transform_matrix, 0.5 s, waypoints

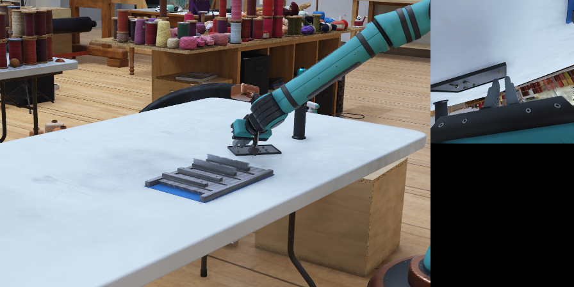R 705 167 32, 68 -40 -61, 58 80 12, 13. Base. Camera -408 1958 572, 54 -80 -25, -83 -56 2
matrix: -0.442 0.584 0.681 0.705 0.439 0.803 -0.404 0.167 -0.782 0.120 -0.611 0.032; gripper: 0.013
base: 0.000 0.000 0.000

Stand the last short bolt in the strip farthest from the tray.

matrix: -0.441 0.582 0.684 0.703 0.434 0.805 -0.405 0.167 -0.786 0.118 -0.607 0.020
